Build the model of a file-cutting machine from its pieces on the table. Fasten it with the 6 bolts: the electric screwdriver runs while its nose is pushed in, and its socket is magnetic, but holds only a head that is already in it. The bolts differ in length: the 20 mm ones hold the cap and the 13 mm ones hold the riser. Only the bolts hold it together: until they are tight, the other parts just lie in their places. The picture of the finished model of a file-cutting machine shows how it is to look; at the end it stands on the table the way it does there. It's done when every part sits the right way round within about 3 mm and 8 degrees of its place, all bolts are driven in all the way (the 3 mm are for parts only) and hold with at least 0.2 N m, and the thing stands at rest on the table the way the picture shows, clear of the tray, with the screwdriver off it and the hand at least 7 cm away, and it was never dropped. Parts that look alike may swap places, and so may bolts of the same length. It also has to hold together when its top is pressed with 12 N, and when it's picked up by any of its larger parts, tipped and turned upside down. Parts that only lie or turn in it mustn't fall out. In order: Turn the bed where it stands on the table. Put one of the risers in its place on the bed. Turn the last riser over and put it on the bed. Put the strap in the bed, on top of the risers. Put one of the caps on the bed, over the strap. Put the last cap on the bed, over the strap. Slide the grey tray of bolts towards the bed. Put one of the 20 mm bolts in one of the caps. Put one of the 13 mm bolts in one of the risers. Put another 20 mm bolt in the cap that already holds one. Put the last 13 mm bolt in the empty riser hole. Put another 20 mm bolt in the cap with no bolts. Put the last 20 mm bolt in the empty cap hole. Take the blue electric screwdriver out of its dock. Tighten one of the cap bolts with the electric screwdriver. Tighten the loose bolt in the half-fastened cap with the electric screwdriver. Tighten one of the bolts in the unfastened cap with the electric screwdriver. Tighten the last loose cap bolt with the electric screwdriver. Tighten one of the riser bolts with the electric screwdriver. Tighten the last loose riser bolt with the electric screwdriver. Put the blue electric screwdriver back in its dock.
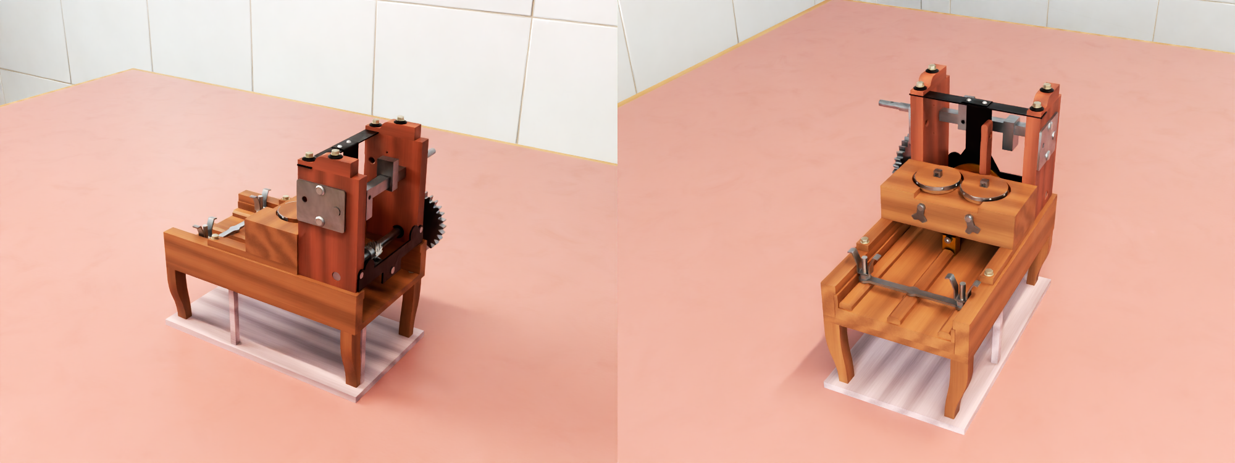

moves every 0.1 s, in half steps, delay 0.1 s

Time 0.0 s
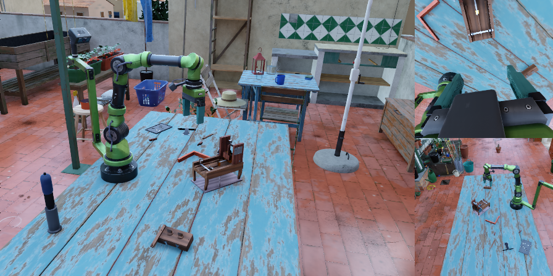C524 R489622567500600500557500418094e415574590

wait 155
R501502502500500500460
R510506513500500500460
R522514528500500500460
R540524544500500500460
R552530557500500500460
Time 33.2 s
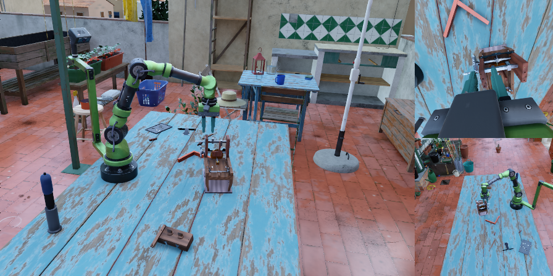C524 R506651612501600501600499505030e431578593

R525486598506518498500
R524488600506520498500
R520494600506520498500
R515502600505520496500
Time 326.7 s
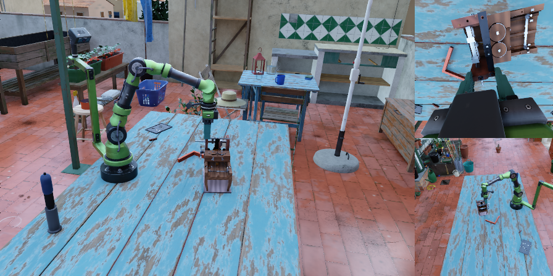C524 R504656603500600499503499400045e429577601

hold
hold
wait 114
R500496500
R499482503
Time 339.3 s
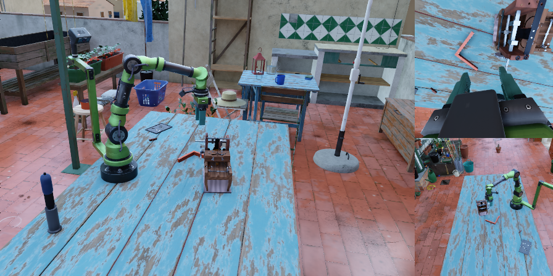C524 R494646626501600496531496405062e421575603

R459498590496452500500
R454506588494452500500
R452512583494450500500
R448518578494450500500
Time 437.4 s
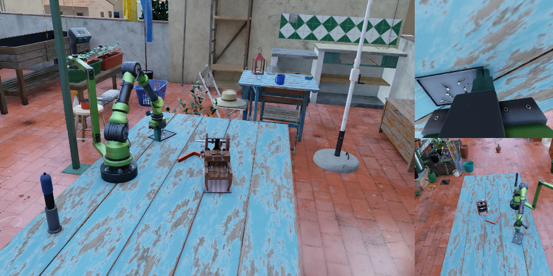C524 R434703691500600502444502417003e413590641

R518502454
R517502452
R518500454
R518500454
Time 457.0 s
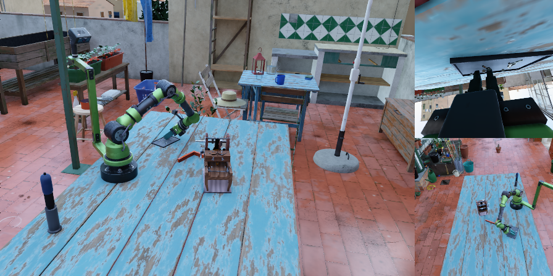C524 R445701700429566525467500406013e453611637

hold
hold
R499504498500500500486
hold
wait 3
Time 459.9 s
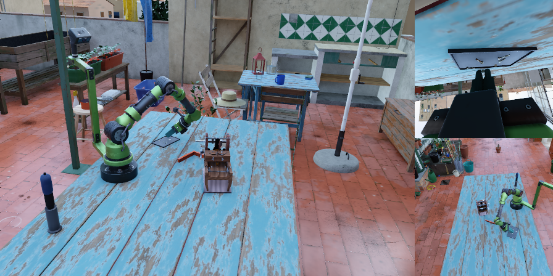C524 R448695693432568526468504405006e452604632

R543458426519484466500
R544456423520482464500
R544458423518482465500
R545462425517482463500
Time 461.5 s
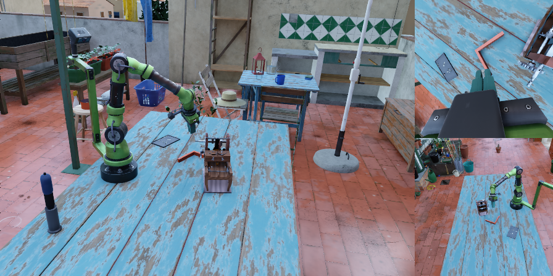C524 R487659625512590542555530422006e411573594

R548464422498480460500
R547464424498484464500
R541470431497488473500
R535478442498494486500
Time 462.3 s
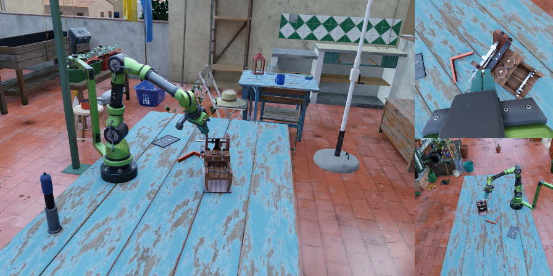C524 R503649598537581546574504433006e412573591

hold
hold
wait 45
R500502500501498502500
R500504500502496504500
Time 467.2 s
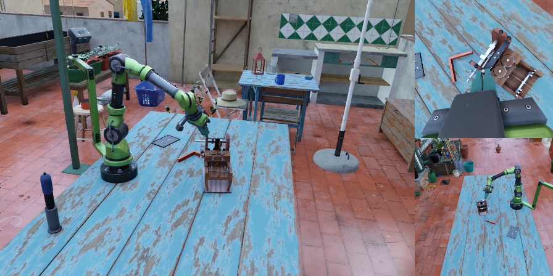C524 R503650597536581546574505433006e413573591

R502502499
R502500499
hold
hold
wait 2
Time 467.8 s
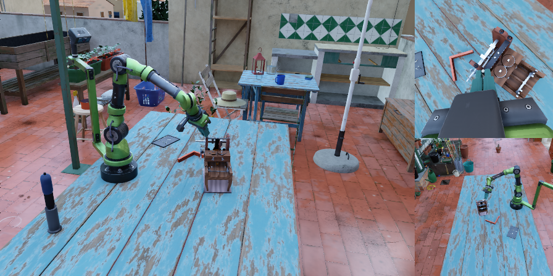C524 R503650597535581547575506434006e414573591

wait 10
R498500501497502499500
hold
R498502501499500498500
R500506500
R500506500
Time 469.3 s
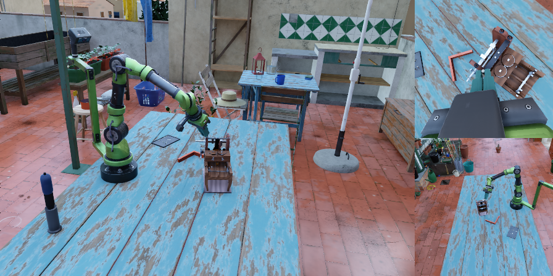C524 R503650597536582546575505434006e413573591

R500506500
R502506499
hold
hold
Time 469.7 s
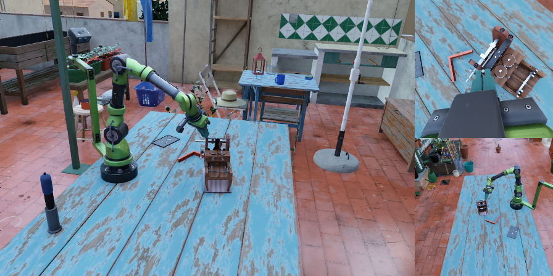C524 R503652597536581546575505434006e414573591

hold
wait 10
R499504498
R499510498
R499512498
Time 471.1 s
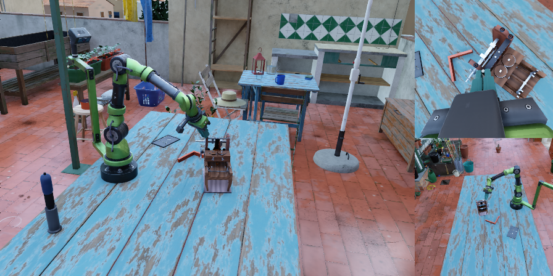C524 R503652597536581546575505434006e414573591

R499510498
R500506500
R500504500
hold
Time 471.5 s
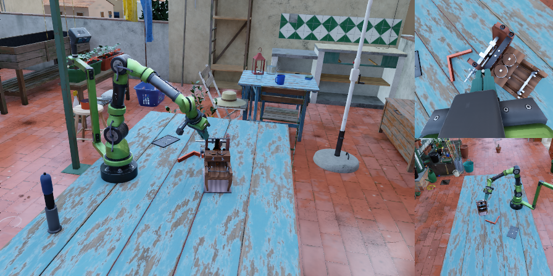C524 R503654597536581546575505434006e415573591

R500502500
hold
hold
hold
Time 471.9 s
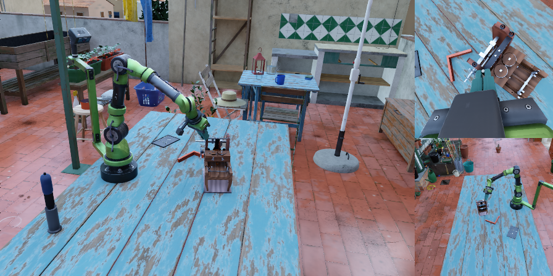C524 R503654597536581546575505434006e415574591

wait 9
R500504500
hold
hold
hold
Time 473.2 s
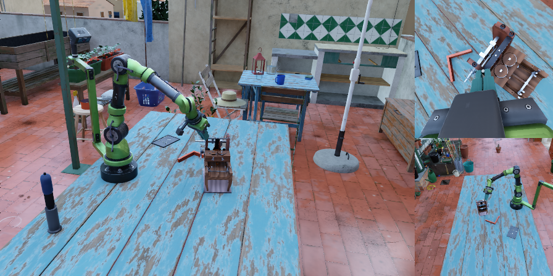C524 R503655597536581546575505434006e415574591

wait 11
R499502498498500501515
R499502498498500501505
hold
hold
hold
hold
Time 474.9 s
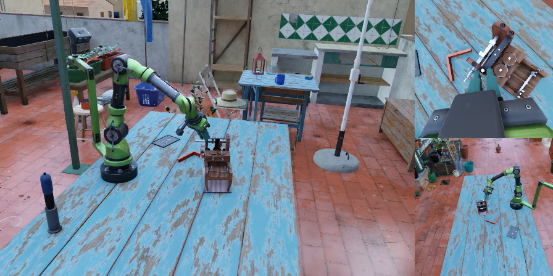C524 R503655597536582546575504434011e415574591

hold
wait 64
R500496500
R498482496
R495468498500500500519
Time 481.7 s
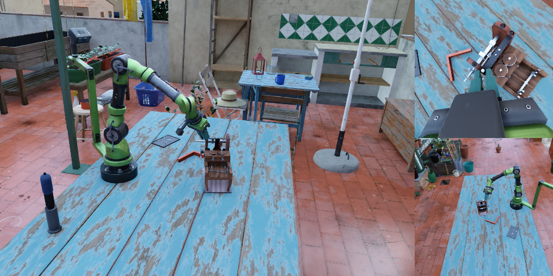C524 R503655597536582546575504434011e415573591

R485468528502502504500
R475476565500504511500
R472484585500510522500
R474488593500514530500
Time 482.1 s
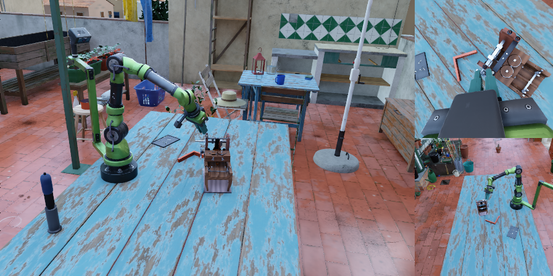C524 R499648604533583545574507433014e409573592

R471492597500516537500
R467496598499518539500
R464500597496520538500
R462506596496522538500
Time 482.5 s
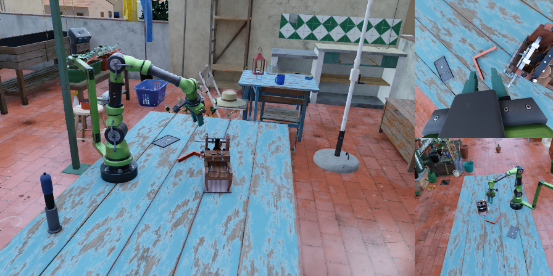C524 R493646625515590542561525424030e410573594

R458514593496522538500
R452522589495520539500
R446530585492520538500
R444534579492520538500
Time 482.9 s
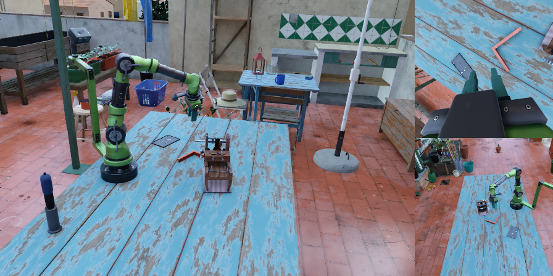C524 R483649646494593537538536415030e417574598

R442542574489520537500
R442550569487522538500
R439554566487520536500e552522531
R436556561487520536500
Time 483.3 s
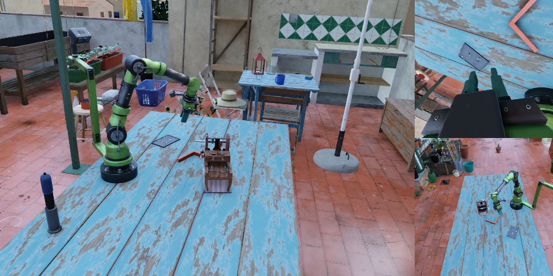C524 R471659663473591531513536408030e427577604

R436558555484520535500
R435560551482518535500
R435560551482518535500
R436560550481518534500
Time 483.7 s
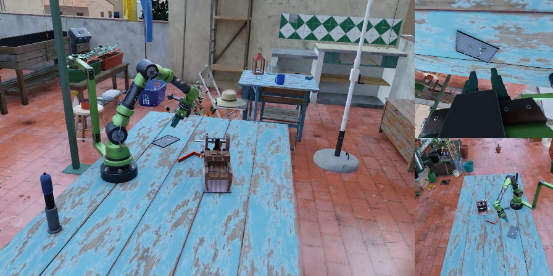C524 R456672676452584526491524403030e438583613

R437562548481516532500
R438562543482514529500
R441560540487510521500
R451558538492506512500
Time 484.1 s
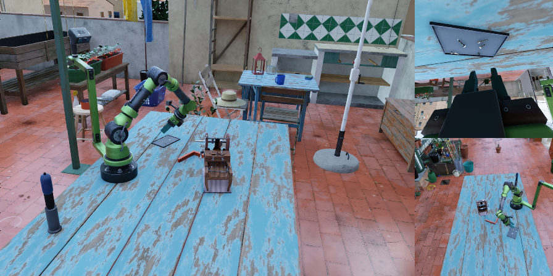C524 R442686686435573520475505403030e446594625

R469548524
R485534511
R496518502
R500504500
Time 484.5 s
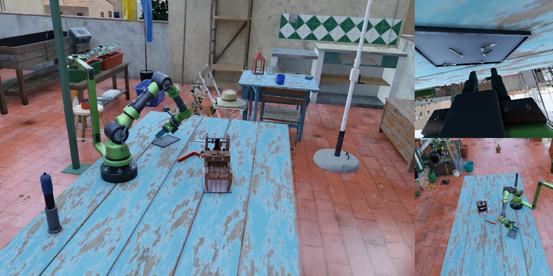C524 R434696692432571519473500404030e449601632

hold
hold
R500500500
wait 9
R500500500500500500484
R500504500
R499508498
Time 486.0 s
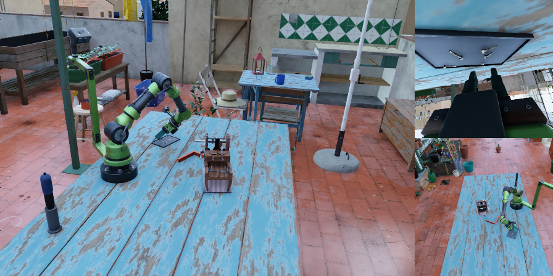C524 R434697692432571520473500404030e449601632

R501512497498502501500
R502514499497502499500
R503514501
R500512500
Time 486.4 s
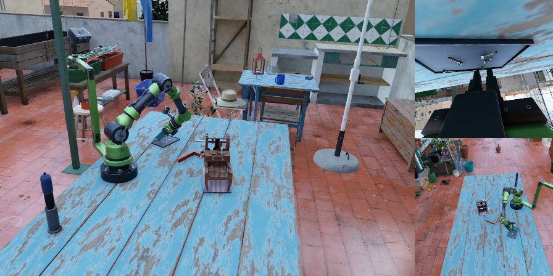C524 R434699692432571520472499404014e449602633

R499508498
R499506498
hold
hold
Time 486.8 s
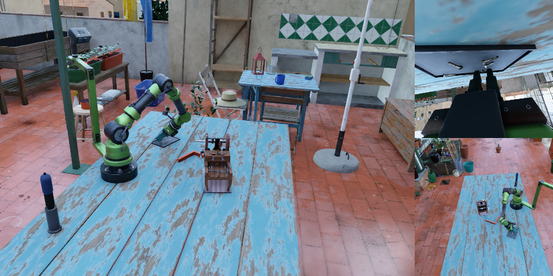C524 R434701692432571520472500404014e450603633

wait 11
R500502500
R500500500500500500486
hold
hold
hold
hold
hold
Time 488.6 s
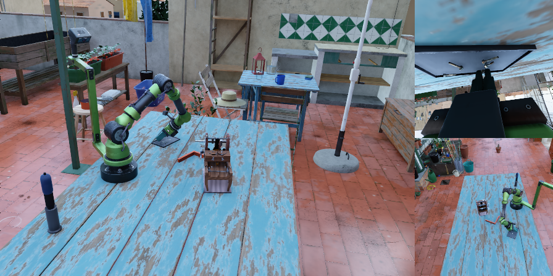C524 R434701692432571520472500404006e450603633

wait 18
R502498499
R504486498
R510468498
R527448493498500496500
R548434486500500494500
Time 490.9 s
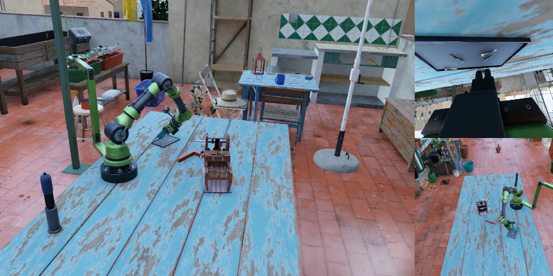C524 R436696691433571520472500404006e449601632

R561430479501498487500
R566432471501496480500
R567440457500496474500
R563448444499496472500
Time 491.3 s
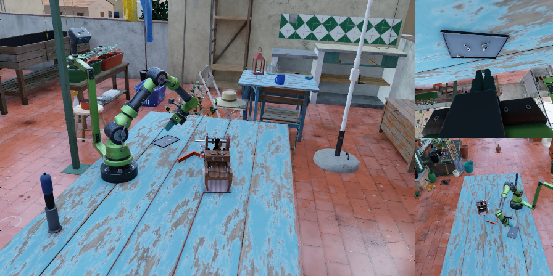C524 R450681685442579519473504404006e445593625

R558456431499496472500
R557464422499496472500
R552468416497496473500
R545470410497496471500
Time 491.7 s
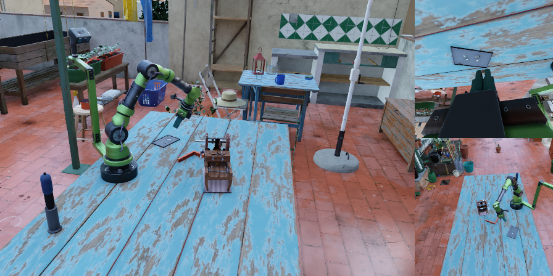C524 R463671669460590518477509403006e436583615

R542474407499496470500
R538478404497494473500
R534480404497494473500
R529478403497496471500
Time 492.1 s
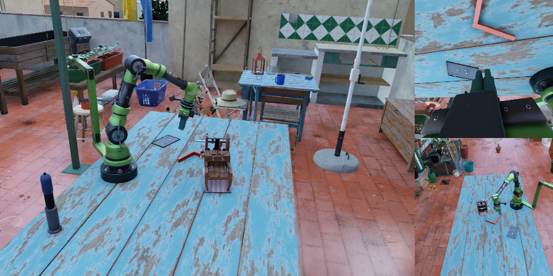C524 R472666648480597515483512402006e425577605

R527476402495496472500
R525476403495496472500
R522472402497496471500
R520470401496494474500
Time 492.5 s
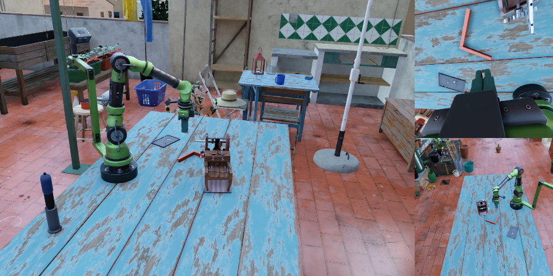C524 R477660626502599513489513401006e411573597

R517472400496494474500
R515474401495496472500
R517476400495496472500
R520478401493496473500
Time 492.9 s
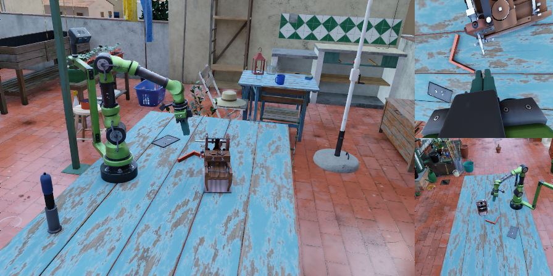C524 R481654604523597510496512401006e396573592

R522484402493496473500
R525492403495496472500
R538512413495496472500
R548532428493496473500
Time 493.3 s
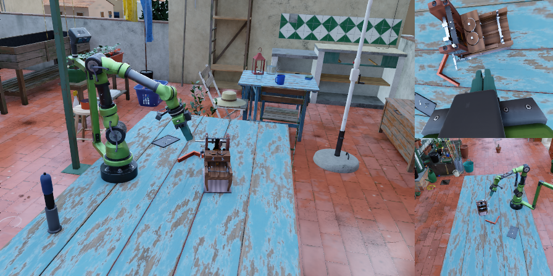C524 R486652582543590508501508400006e389574589

R549548456495498476500
R543556484498500484500
R540560498497500488500
R536560503497498493500
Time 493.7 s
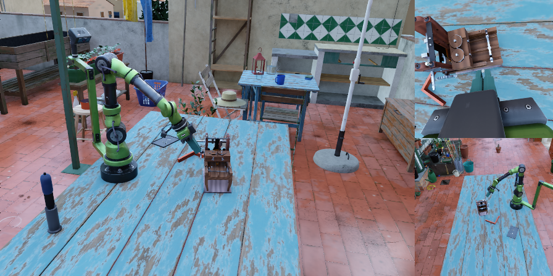C524 R497663574556583506504504400006e400573589

R531558502498498494500
R520550502498500496500
R508538503
R503520503
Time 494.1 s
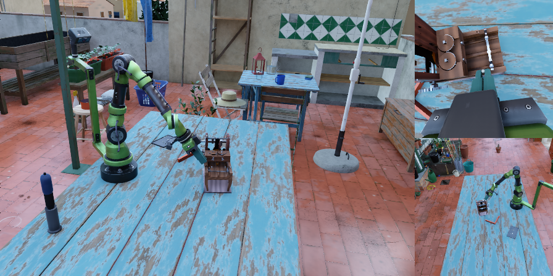C524 R502674574559581504504502400006e416574593

hold
hold
hold
hold
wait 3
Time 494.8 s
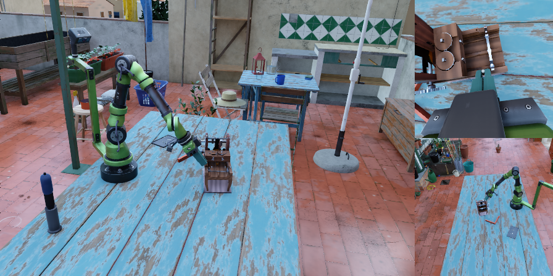C524 R502676574559581504504503400006e418574594

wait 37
R501502502
R501504502499498498500
hold
hold
hold
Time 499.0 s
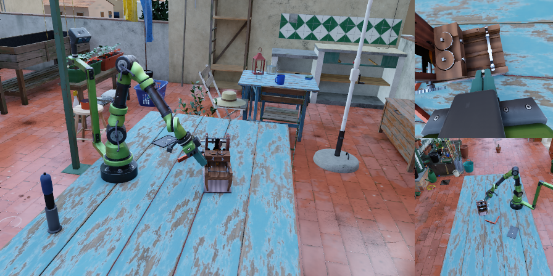C524 R503676574560580505505502400006e419574594

hold
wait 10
R500500500501504502500
R501500502501506502500
R501500502500506500500
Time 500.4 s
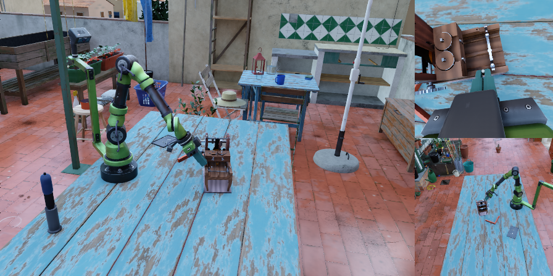C524 R503676575559581504503503400006e419574594

R501500502500504500500
hold
hold
hold
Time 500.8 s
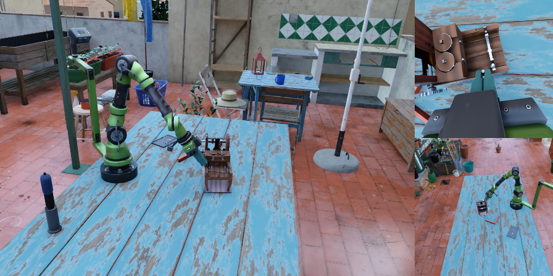C524 R503676575559581503501503400006e419574594

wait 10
R500500500500496500500
R500500500500494500500
R499502498500496500500
R501504497500498500500
R502506499
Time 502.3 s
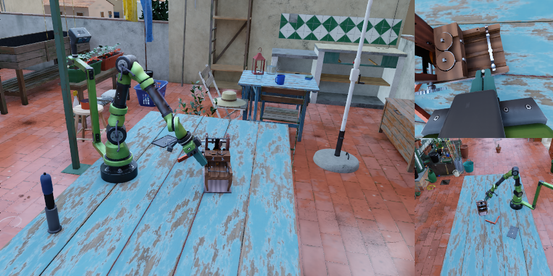C524 R503676575559581504504503400006e419574594

hold
R501504502
hold
hold
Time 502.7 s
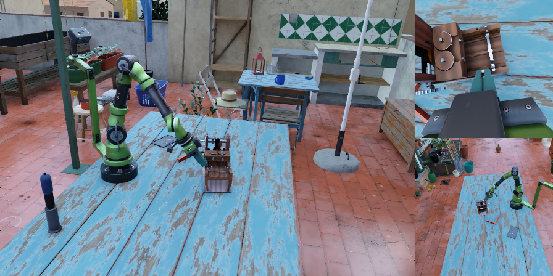C524 R503677575559581505504503400006e420574594

hold
hold
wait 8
R502502499
R502508499
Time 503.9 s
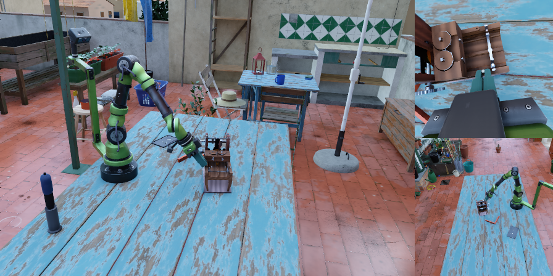C524 R503677575559581504504502400006e420574595

R502508499
R502506499
hold
hold
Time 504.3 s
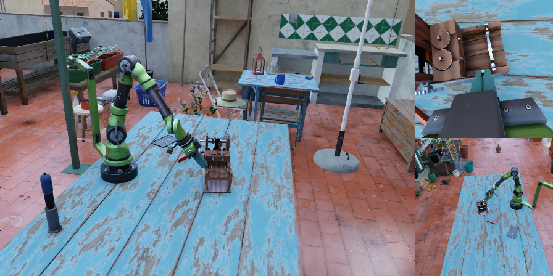C524 R503678575559581505504503400006e421575595

hold
hold
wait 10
R500502500
R500502500500500500515
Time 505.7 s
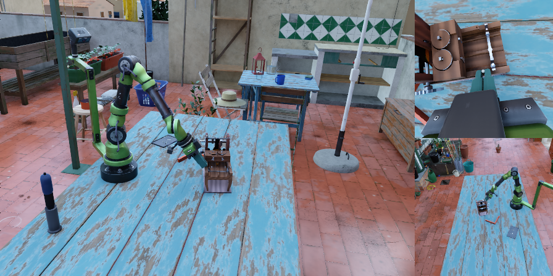C524 R503678575559581505504503400006e421575595

R500500500500500500505
hold
hold
hold
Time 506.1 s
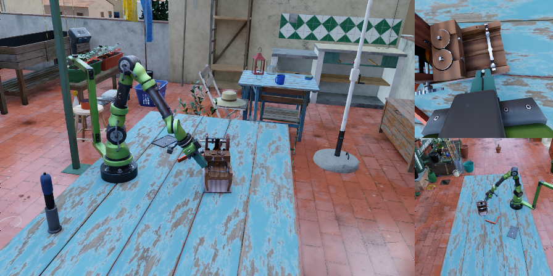C524 R503678575559581505504502400010e421575595

hold
hold
hold
hold
